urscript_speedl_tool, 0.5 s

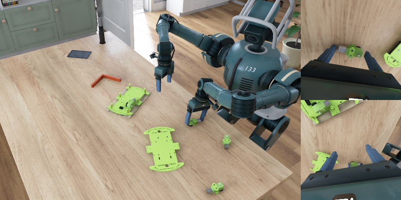R 68 852 1226, 1 100 0, 56 0 83, 88. L 222 991 1110, -18 98 -10, -84 -21 -50, 88. Base. Camera 1017, 0 61 79, 100 0 0

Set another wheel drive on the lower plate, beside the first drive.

speedl(in_tool([0.000, 0.000, 0.000, 0.00, 0.00, 0.00]), a=5) # right
rq_move(51) # right
speedl(in_tool([0.000, 0.000, 0.000, 0.00, 0.00, 0.00]), a=5) # left
rq_move(120) # left
set_base([0.000, 0.000, 0.000])
